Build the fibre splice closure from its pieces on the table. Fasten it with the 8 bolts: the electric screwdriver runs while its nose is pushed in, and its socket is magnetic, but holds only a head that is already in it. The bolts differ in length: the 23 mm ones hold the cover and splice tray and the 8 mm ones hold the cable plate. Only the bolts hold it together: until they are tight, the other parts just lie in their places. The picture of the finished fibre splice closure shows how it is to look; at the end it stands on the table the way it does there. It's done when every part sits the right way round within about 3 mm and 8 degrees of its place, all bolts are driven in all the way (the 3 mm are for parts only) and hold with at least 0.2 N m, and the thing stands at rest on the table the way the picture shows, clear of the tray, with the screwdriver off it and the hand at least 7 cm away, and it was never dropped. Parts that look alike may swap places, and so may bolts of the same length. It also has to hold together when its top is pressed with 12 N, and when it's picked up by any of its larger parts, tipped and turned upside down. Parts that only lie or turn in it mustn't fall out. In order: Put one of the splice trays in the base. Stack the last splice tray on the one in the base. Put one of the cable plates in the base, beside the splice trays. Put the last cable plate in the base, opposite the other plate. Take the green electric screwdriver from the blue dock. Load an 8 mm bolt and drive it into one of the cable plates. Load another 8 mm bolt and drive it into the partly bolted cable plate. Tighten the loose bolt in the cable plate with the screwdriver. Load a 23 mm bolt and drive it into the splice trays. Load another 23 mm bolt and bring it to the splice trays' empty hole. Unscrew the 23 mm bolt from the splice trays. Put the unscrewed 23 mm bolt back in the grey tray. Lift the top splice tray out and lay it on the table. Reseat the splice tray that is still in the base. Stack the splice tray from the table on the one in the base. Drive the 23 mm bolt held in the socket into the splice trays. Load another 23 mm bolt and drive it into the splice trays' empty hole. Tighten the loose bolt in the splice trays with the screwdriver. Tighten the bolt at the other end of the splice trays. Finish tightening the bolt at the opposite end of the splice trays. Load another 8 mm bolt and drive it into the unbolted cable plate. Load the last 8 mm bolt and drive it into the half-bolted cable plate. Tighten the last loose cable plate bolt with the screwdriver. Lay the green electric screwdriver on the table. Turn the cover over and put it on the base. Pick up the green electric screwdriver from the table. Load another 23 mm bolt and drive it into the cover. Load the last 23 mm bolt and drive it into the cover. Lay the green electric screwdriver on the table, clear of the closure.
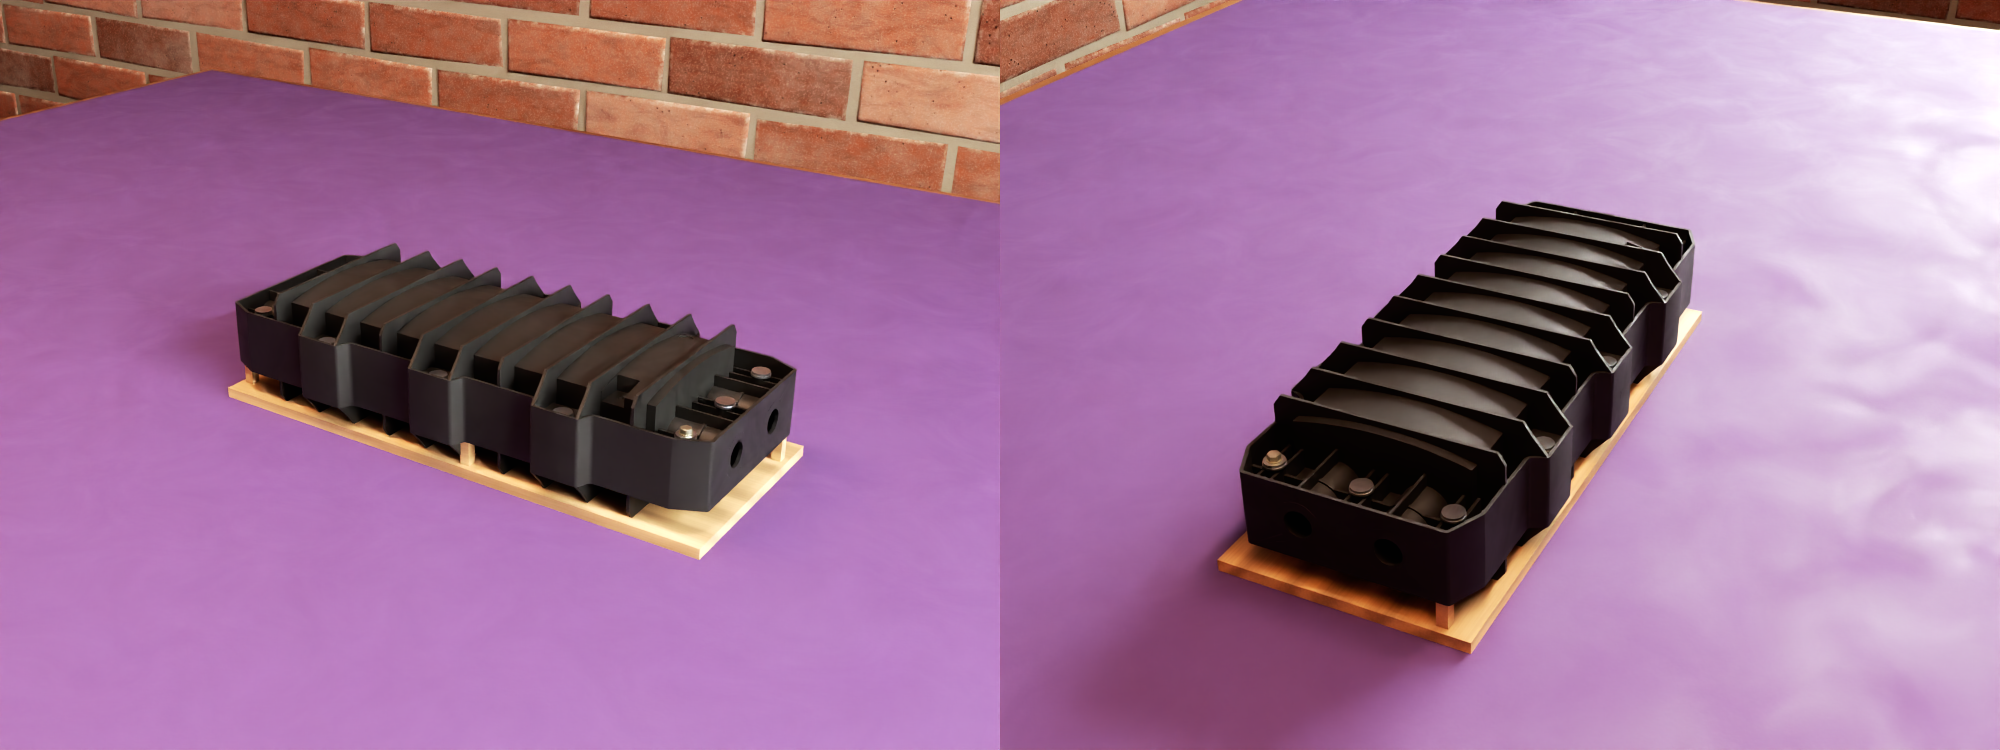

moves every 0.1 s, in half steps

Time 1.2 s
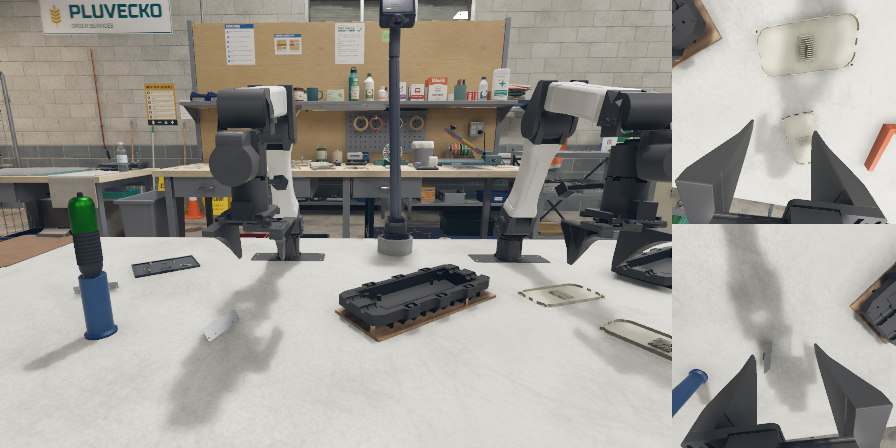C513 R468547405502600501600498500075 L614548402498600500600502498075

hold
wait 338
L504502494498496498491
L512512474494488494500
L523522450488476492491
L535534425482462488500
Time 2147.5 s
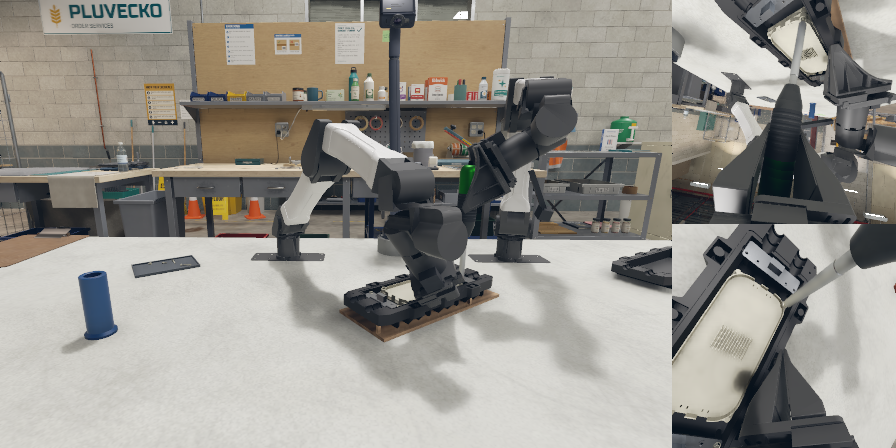C513 R556561407559578521581443485002 L562528420418555516483502402035

hold
L488470496492504512500
L486470496488506514500
hold
L486468498492504512500
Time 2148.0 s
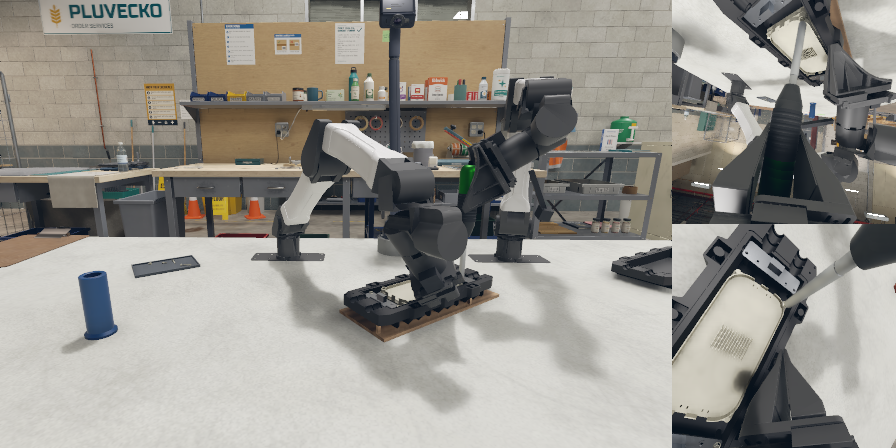C513 R556561407559578521581443485002 L562528420418555516482501402035

L486468498494502512500
hold
hold
hold
hold
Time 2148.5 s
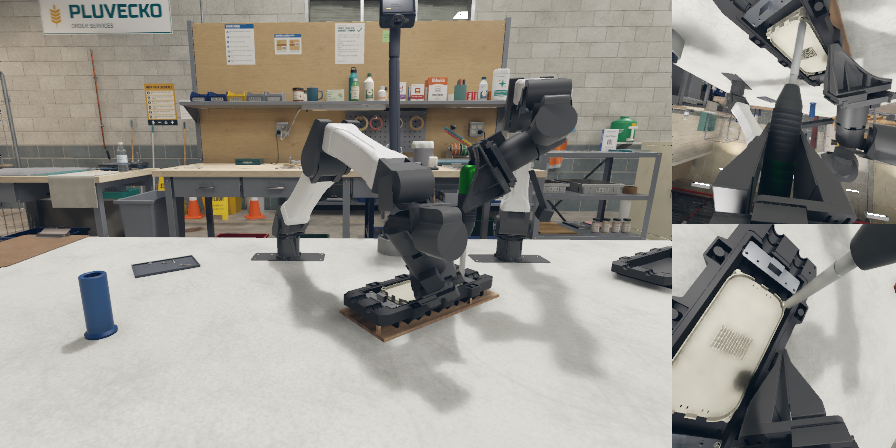C513 R556561407559578521581443485002 L562528420418555516482501402035

hold
hold
hold
L488470498
hold
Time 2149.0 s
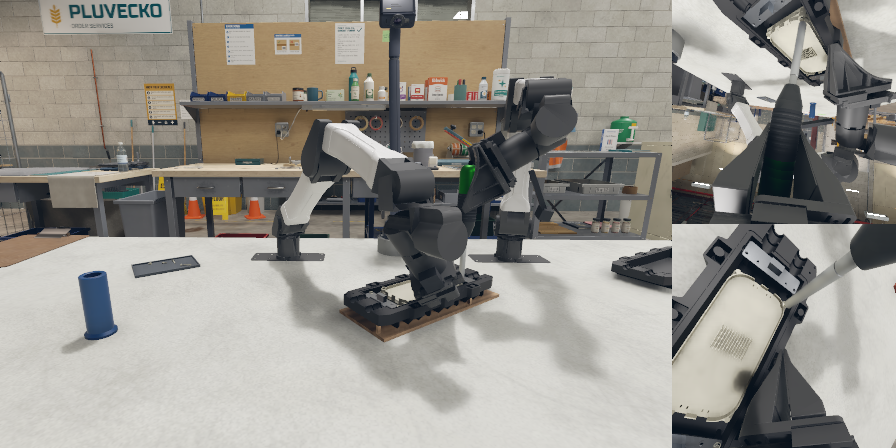C513 R556561407559578521581443485002 L562528420418555516482501402035

hold
hold
hold
hold
hold
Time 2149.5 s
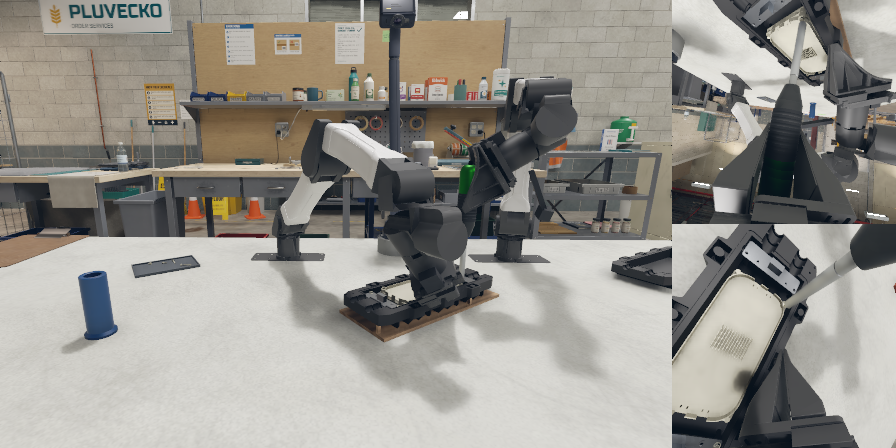C513 R556561407559578521581443485002 L562528420418555516482501402035

hold
hold
hold
hold
hold
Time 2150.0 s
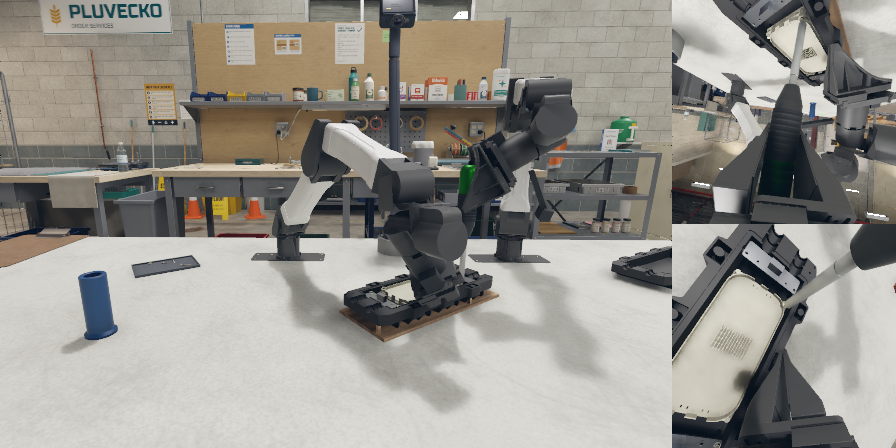C513 R556561407559578521581443485002 L562528420418555516482501402035

hold
hold
hold
hold
hold
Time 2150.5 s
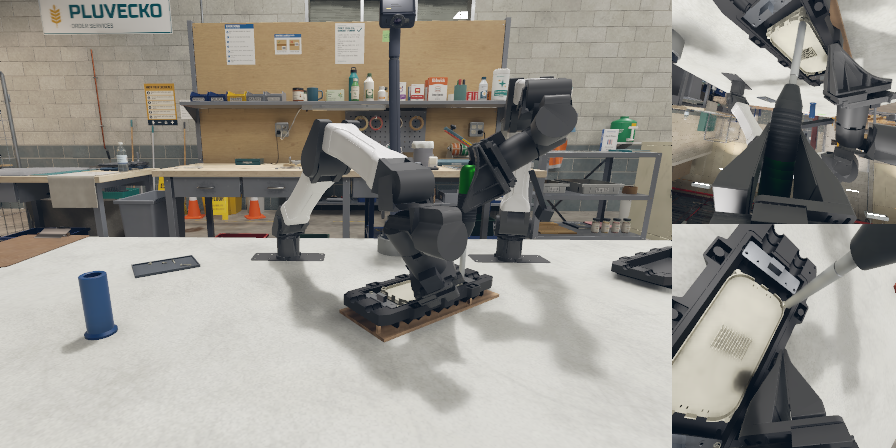C513 R556561407559578521581443485002 L562528420418555516482501402035

hold
hold
hold
hold
hold
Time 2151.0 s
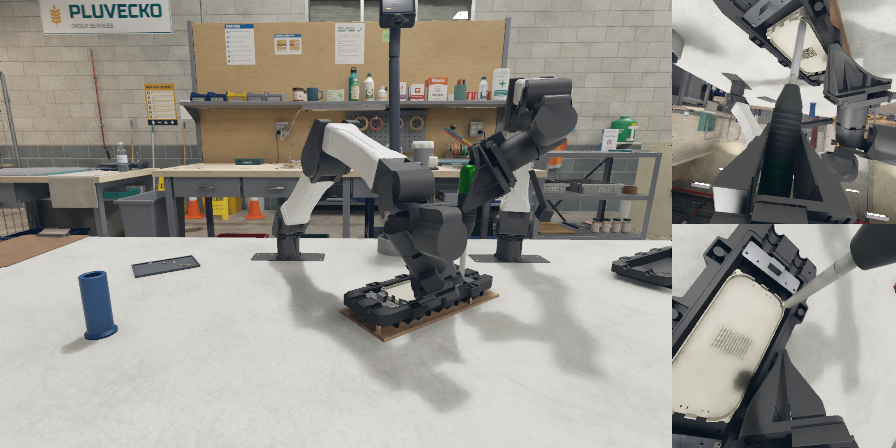C513 R556561407559578521581443485002 L562528420418555516482501402035

hold
hold
hold
hold
hold
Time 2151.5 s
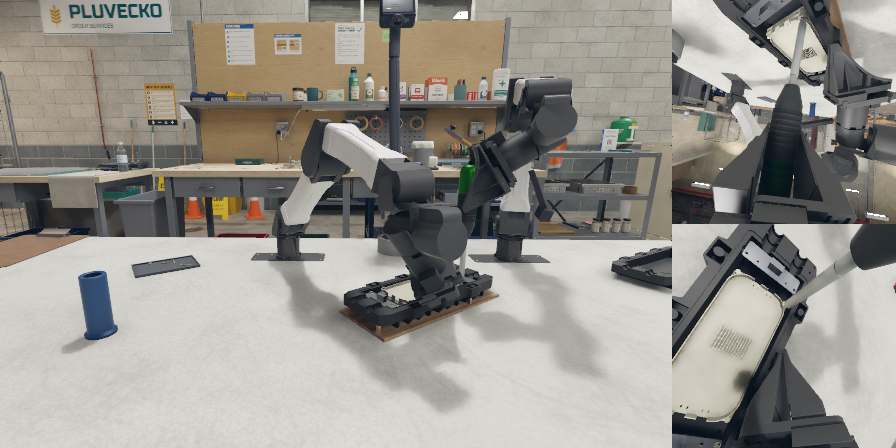C513 R556561407559578521581443485002 L562528420418555516482501402035

hold
hold
hold
hold
L486476498498502512500
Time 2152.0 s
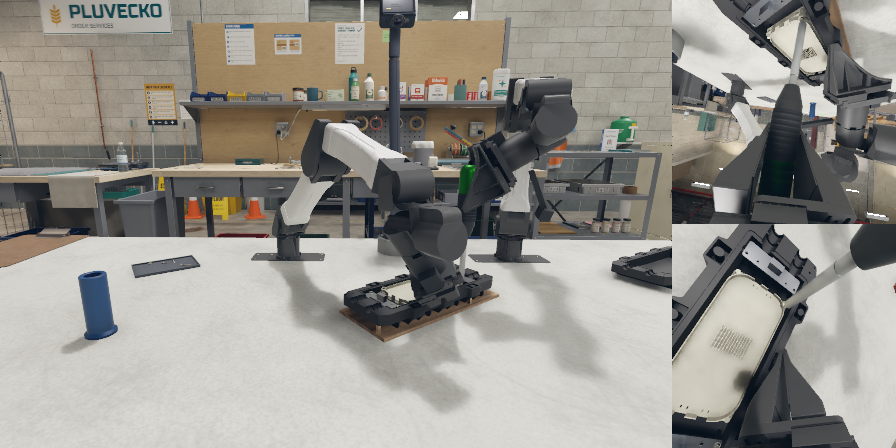C513 R556561407559578521581443485002 L562528420418555516482501402035

L486486494500502510500
L484492494502502510500
L484494494
L486498494504502508500
L488500494504502506500
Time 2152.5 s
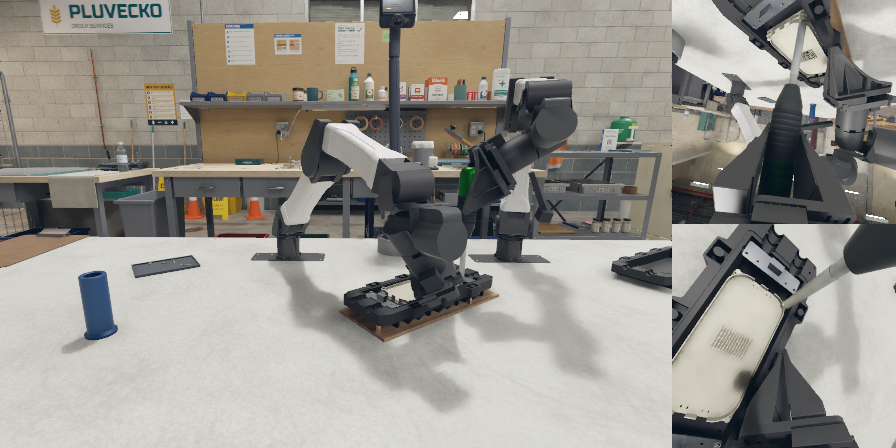C513 R556561407559578521581443485002 L562529420419556516482503402035

L490498496
L490496496
hold
hold
hold
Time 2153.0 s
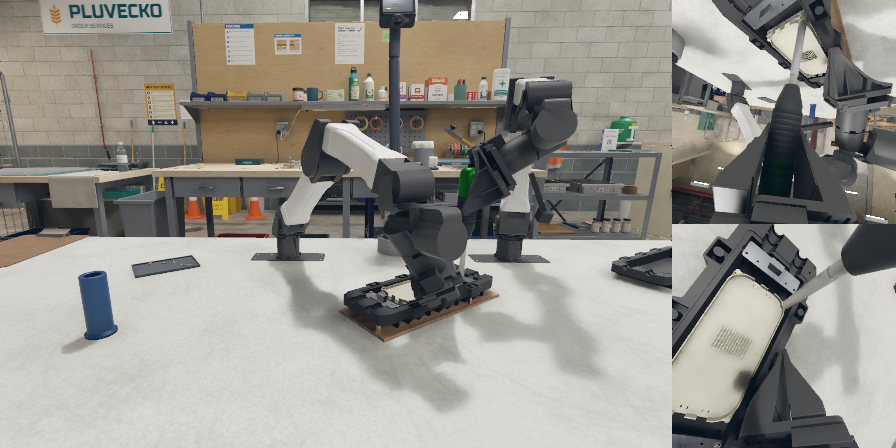C513 R556562407559578521581443485002 L562529419419556517482503402035

hold
hold
hold
hold
hold
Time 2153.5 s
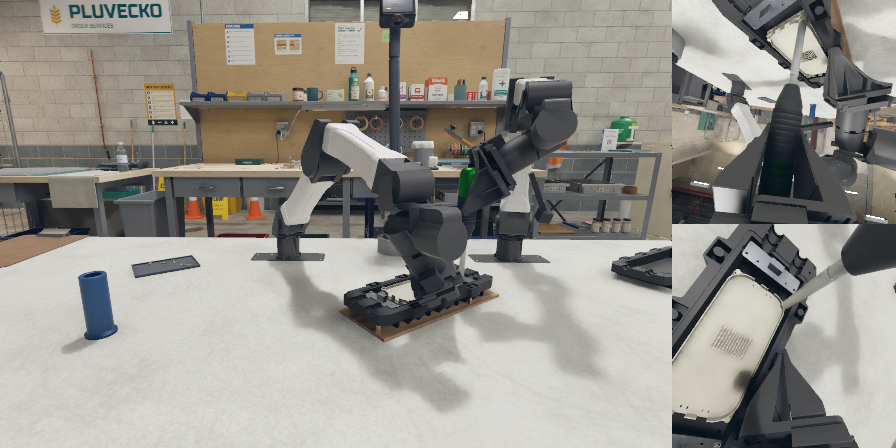C513 R556562407559578521581443485002 L562529419419556517482503402035

hold
hold
hold
hold
hold
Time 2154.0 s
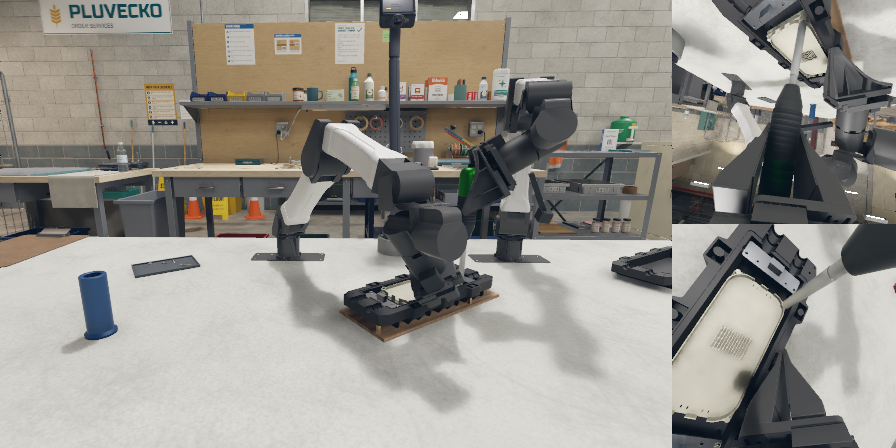C513 R556562407559578521581443485002 L562529419419556517482503402035

hold
hold
hold
hold
hold
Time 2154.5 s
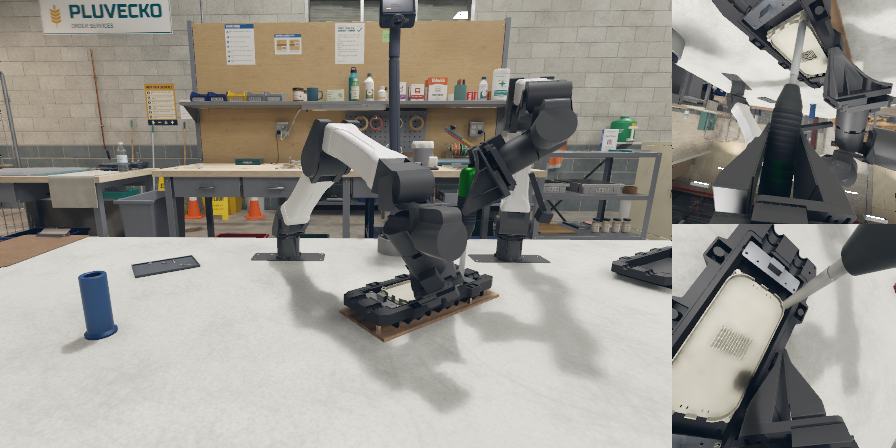C513 R556562407559578521581443485002 L562529419419556517482503402035

hold
hold
hold
hold
hold
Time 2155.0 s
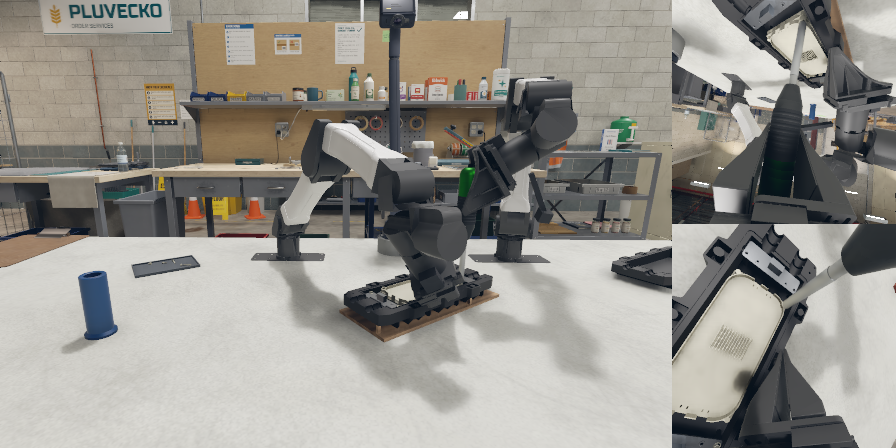C513 R556562407559578521581443485002 L562529419419556517482503402035

hold
hold
hold
hold
hold
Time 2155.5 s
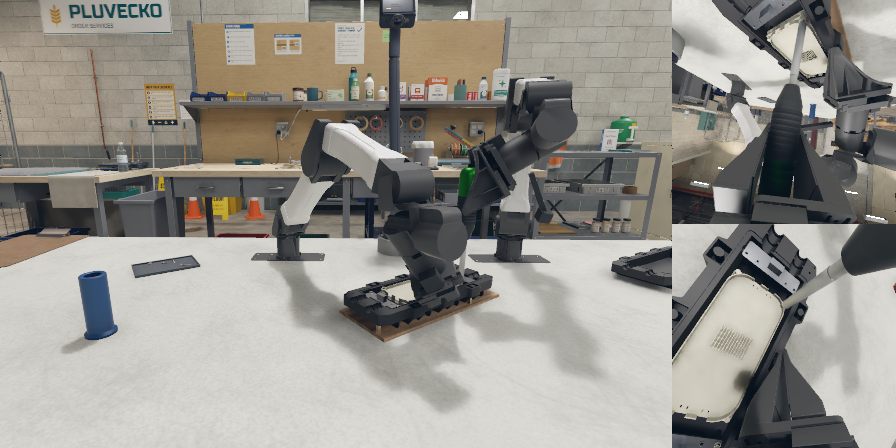C513 R556562407559578521581443485002 L562529419419556517482503402035

hold
hold
hold
hold
hold
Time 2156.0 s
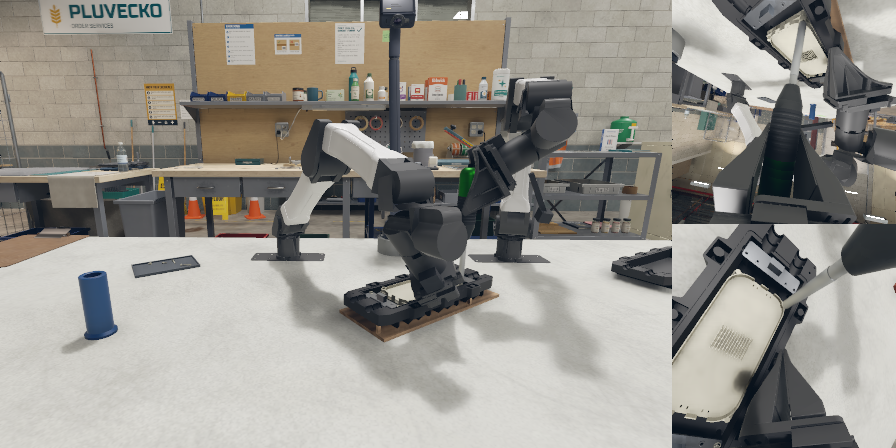C513 R556562407559578521581443485002 L562529419419556517482503402035

hold
hold
hold
hold
hold
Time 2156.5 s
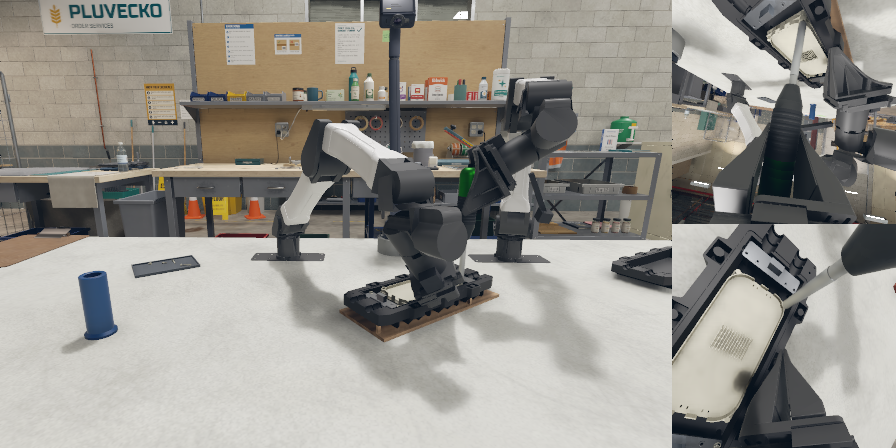C513 R556562407559578521581443485002 L562529419419556517482503402035

hold
hold
hold
hold
hold
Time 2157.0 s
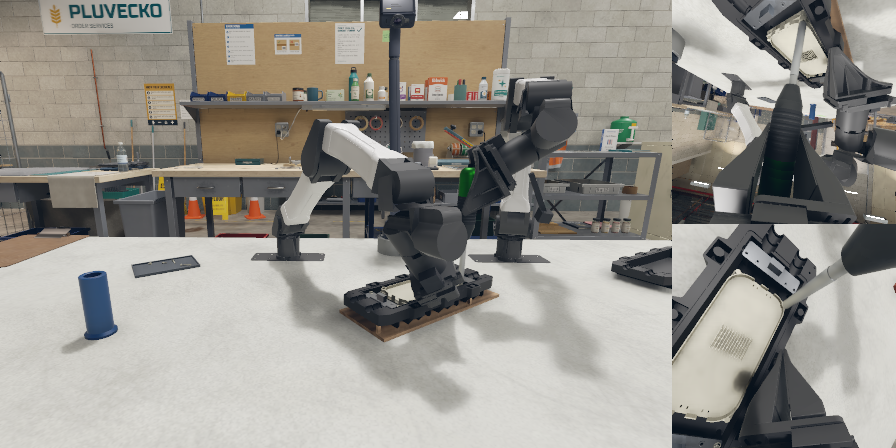C513 R556562407559578521581443485002 L562529419419556517482503402035

hold
hold
hold
hold
hold
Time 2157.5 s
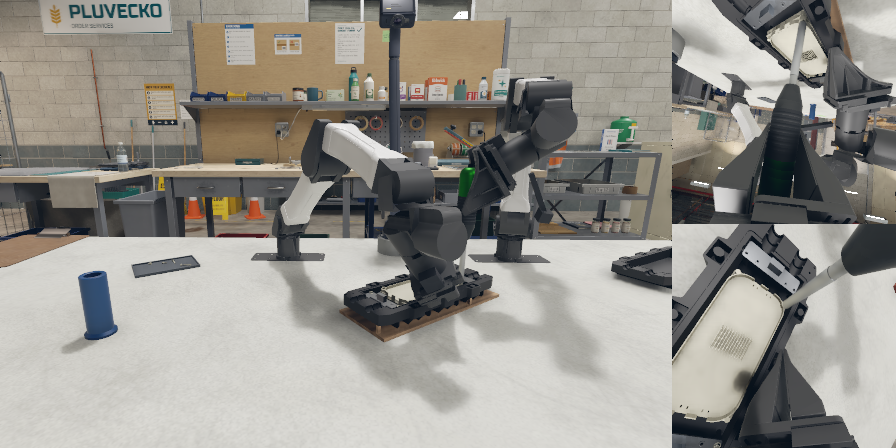C513 R556562407559578521581443485002 L562529419419556517482503402035

hold
hold
hold
hold
hold
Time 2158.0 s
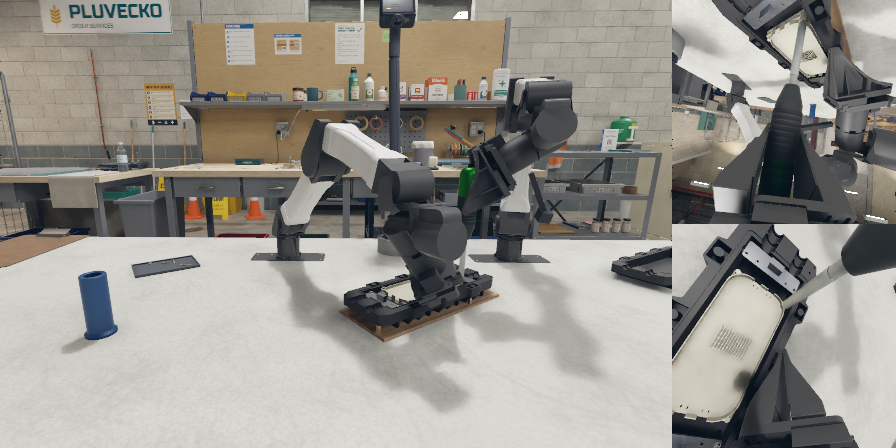C513 R556562407559578521581443485002 L562529419419556517482503402035

hold
hold
hold
hold
hold
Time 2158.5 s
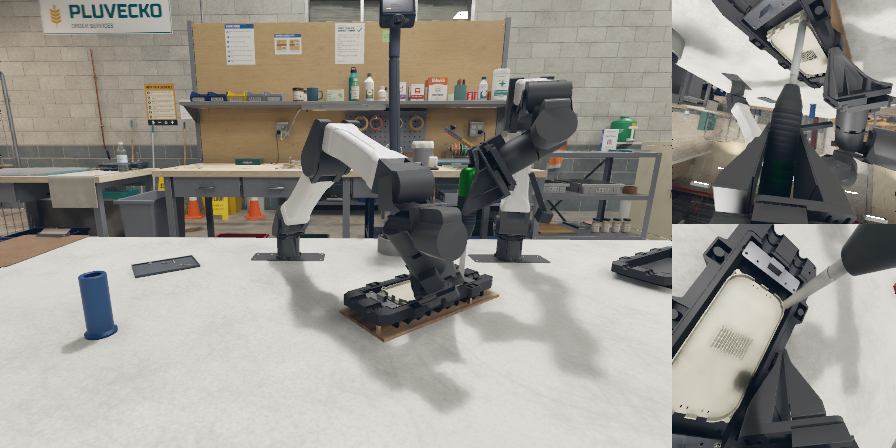C513 R556562407559578521581443485002 L562529419419556517482503402035

hold
hold
hold
hold
hold
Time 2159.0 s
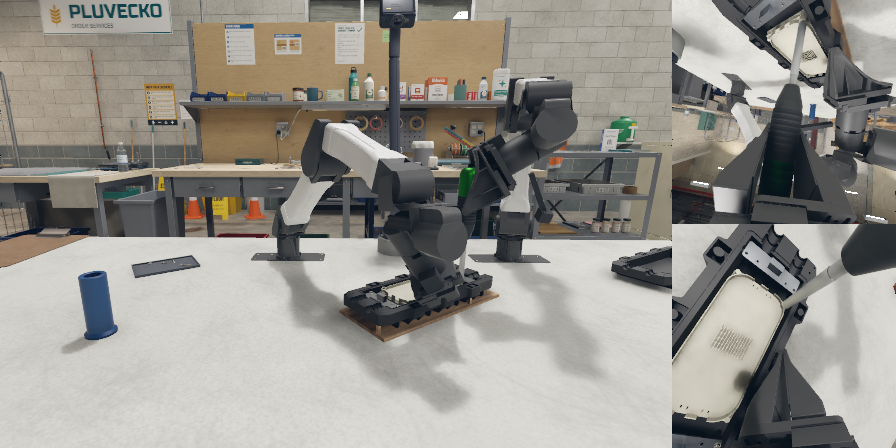C513 R556562407559578521581443485002 L562529419419556517482503402035

hold
hold
hold
hold
hold
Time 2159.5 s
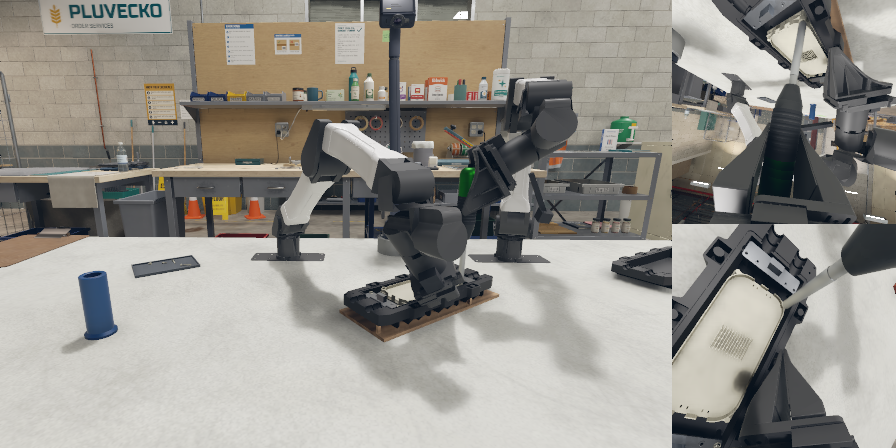C513 R556562407559578521581443485002 L562529419419556517482503402035

hold
hold
hold
hold
hold
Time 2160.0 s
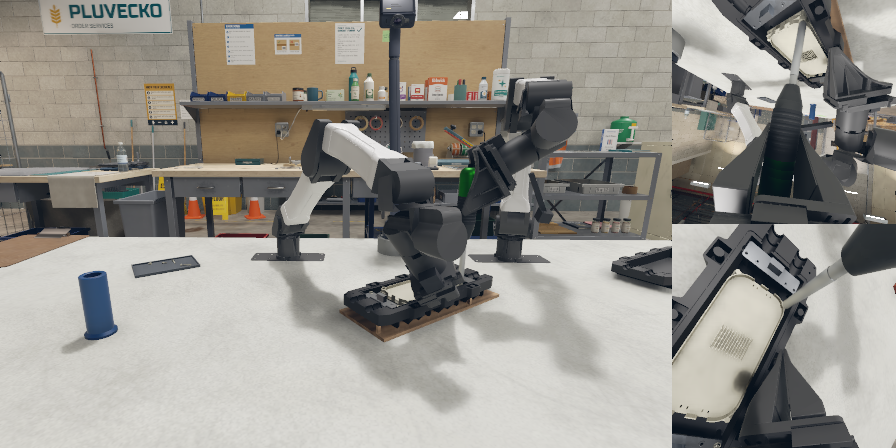C513 R556562407559578521581443485002 L562529419419556517482503402035

hold
hold
hold
hold
hold
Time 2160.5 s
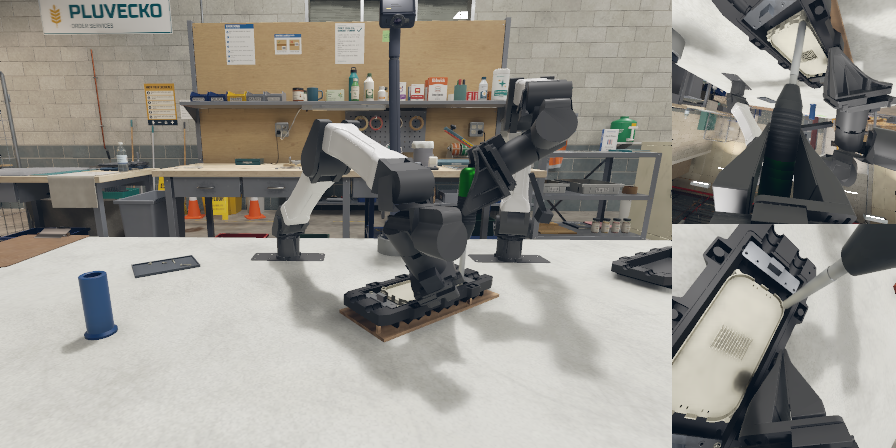C513 R556562407559578521581443485002 L562529419418556517482503402035

hold
hold
hold
hold
hold
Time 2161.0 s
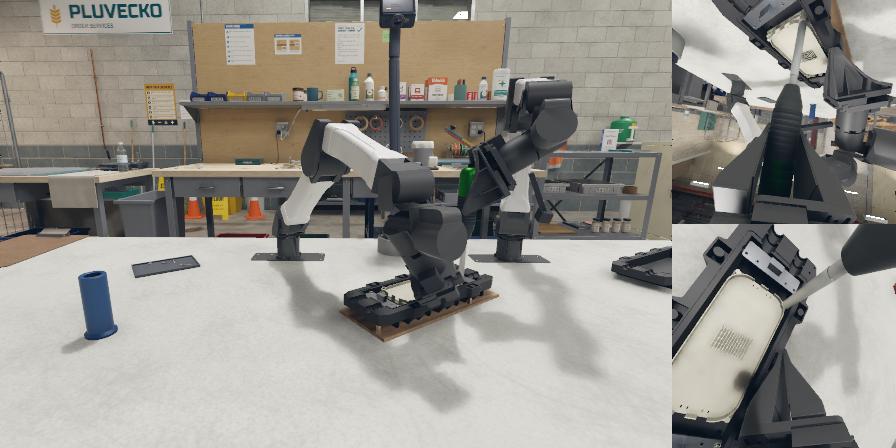C513 R556562407559578521581443485002 L562529419418556517482503402035

hold
hold
hold
hold
hold
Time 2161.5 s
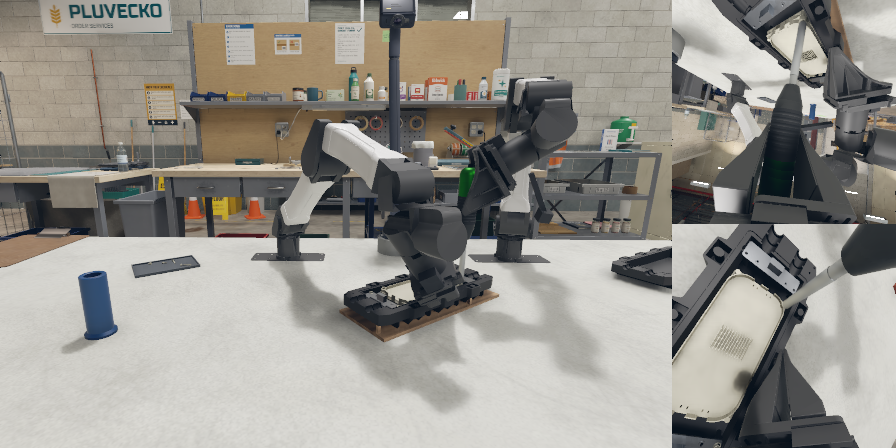C513 R556562407559578521581443485002 L562529419418556517482503402035

hold
hold
hold
hold
hold
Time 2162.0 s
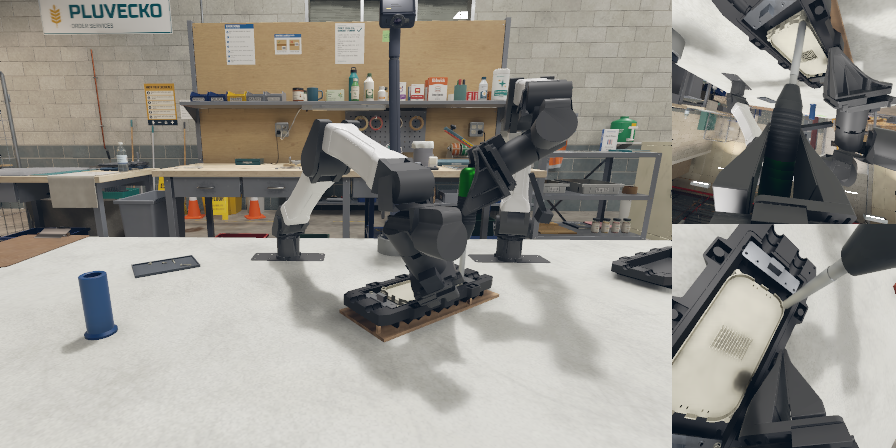C513 R556562407559578521581443485002 L562529419418555517482503402035

hold
hold
hold
hold
hold
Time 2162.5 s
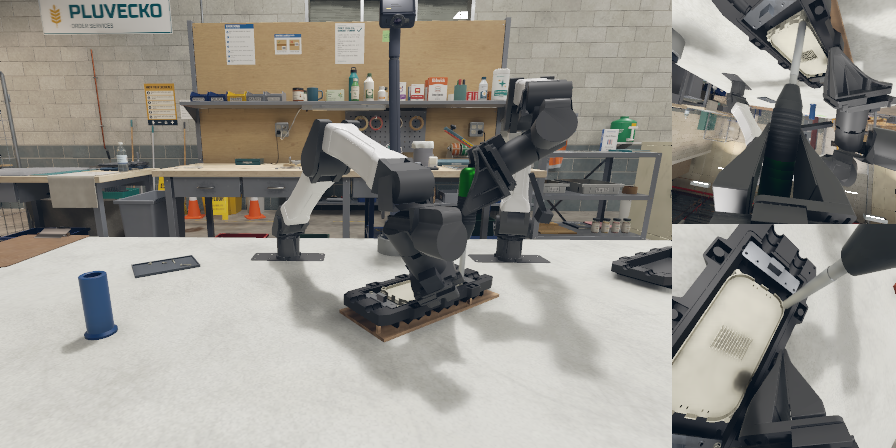C513 R556562407559578521581443485002 L562529419418555517482503402035

hold
hold
hold
hold
hold
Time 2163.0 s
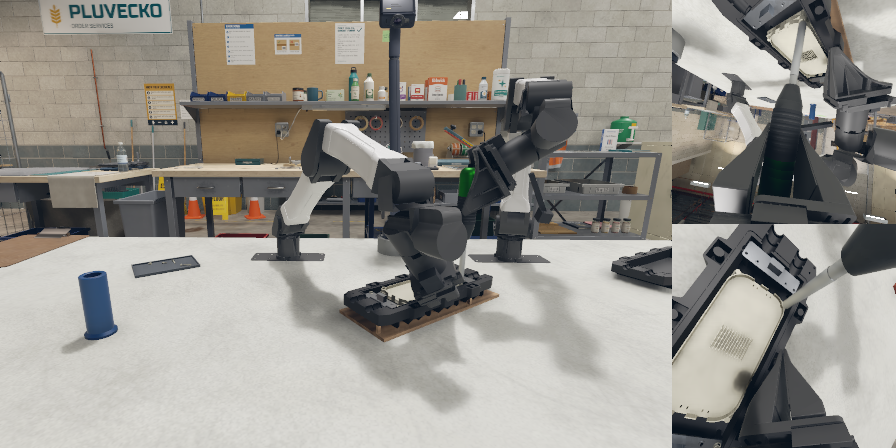C513 R556562407559578521581443485002 L562529419418555517482503402035

hold
hold
hold
hold
hold
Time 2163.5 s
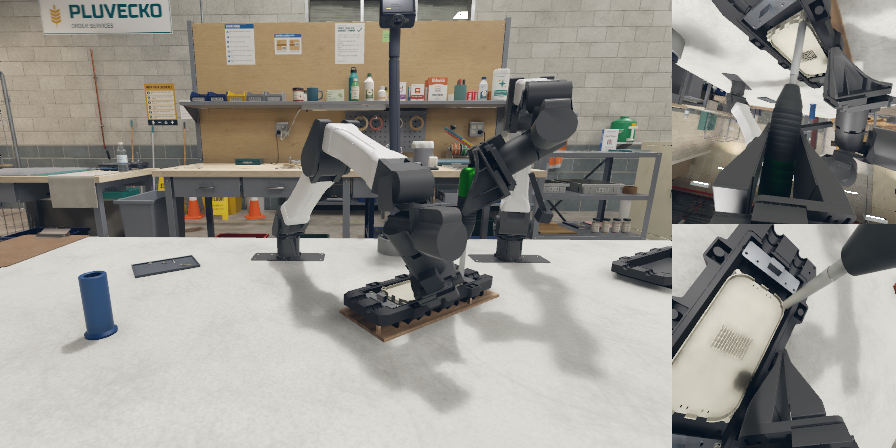C513 R556562407559578521581443485002 L562529419418555517482503402035

hold
hold
hold
hold
hold
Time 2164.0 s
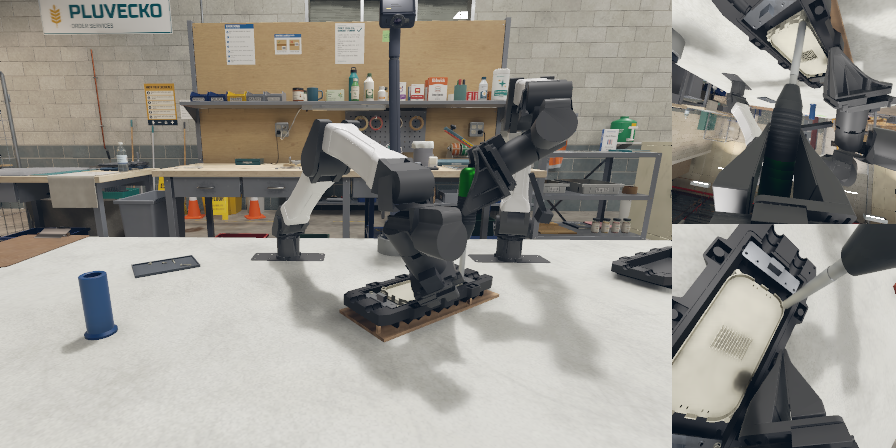C513 R556562407559578521581443485002 L562529419418555517482503402035

hold
hold
hold
hold
hold
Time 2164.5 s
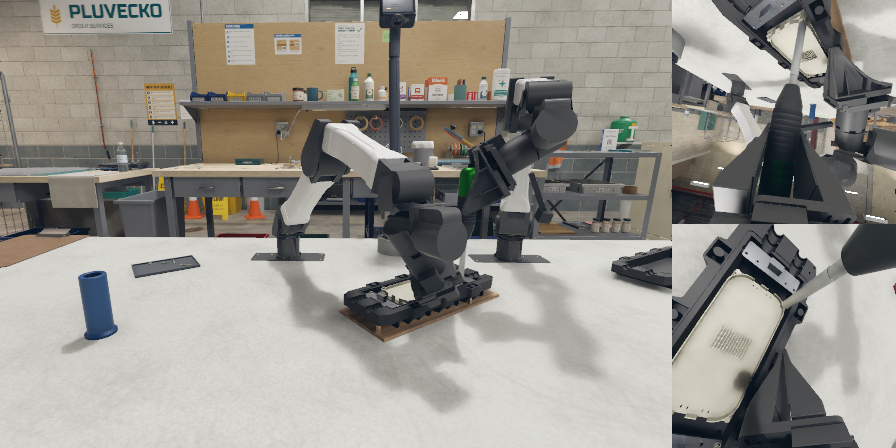C513 R556562407559578521581443485002 L562529419418555517482503402035

hold
hold
hold
hold
hold
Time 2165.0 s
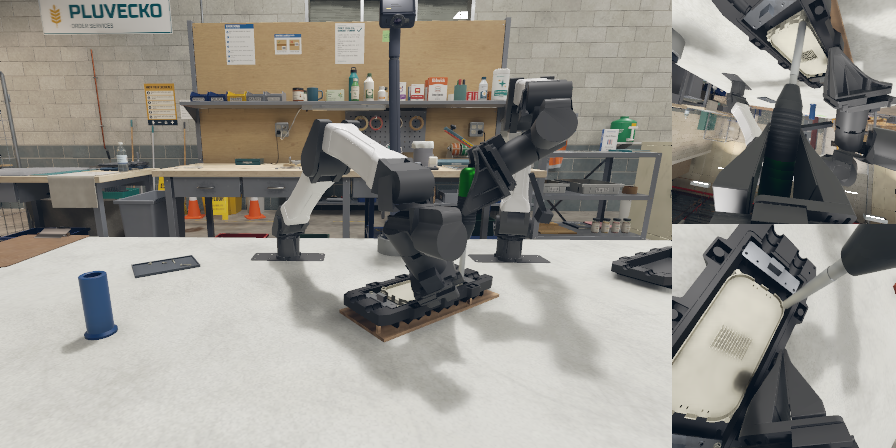C513 R556562407559578521581443485002 L562529419418555517482503402035

hold
hold
hold
hold
hold
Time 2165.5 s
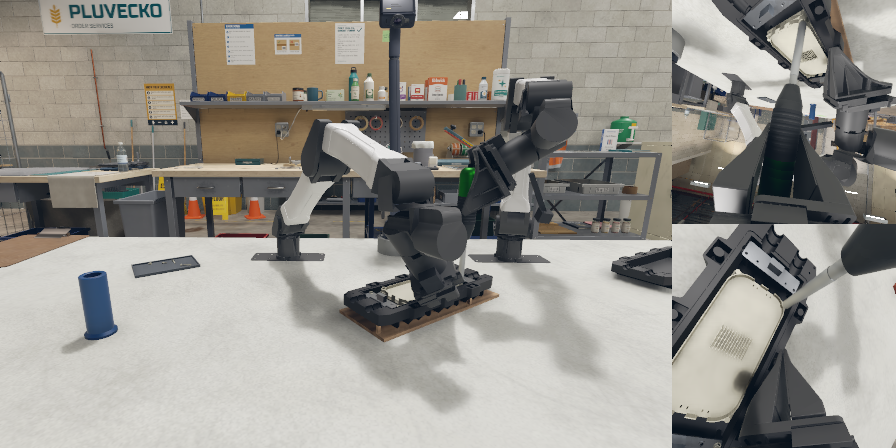C513 R556562407559578521581443485002 L562529419418555517482503402035

hold
hold
hold
hold
hold
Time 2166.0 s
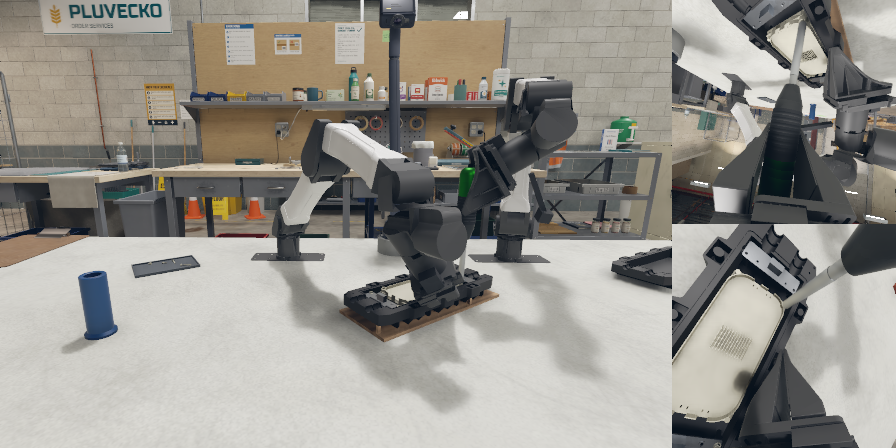C513 R556562407559578521581443485002 L562529419418555517482503402035

hold
hold
hold
hold
hold
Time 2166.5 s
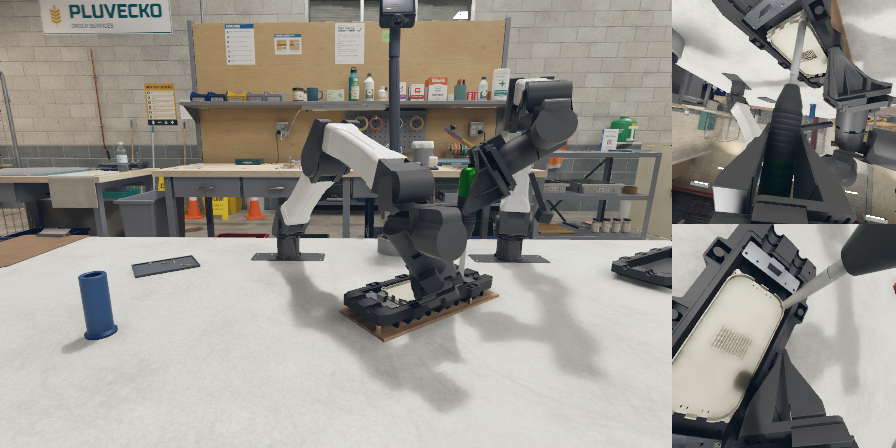C513 R556562407559578521581443485002 L562529419418555517482503402035

hold
hold
hold
hold
hold
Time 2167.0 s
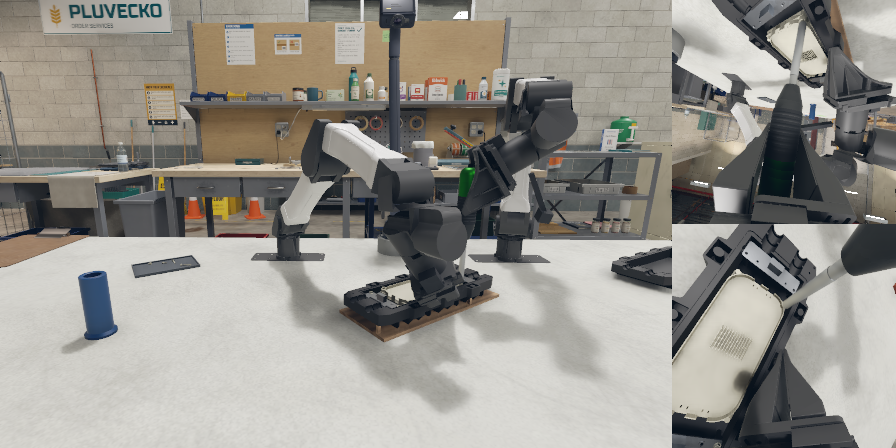C513 R556562407559578521581443485002 L562529419418555517482503402035

hold
hold
hold
hold
hold
